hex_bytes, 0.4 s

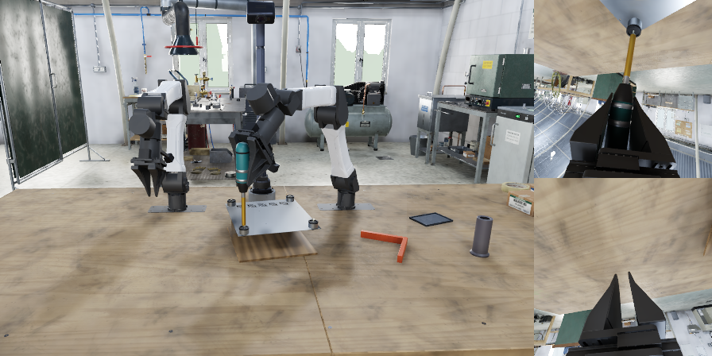R -327 363 1133, -2 93 -37, 100 0 -5, 18. L -55 284 983, -49 62 -62, 79 0 -62, 33. Camera 502, 0 27 96, 100 0 0

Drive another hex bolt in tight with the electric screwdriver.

800800800800800800C3381A82F8487DF7E0802B21
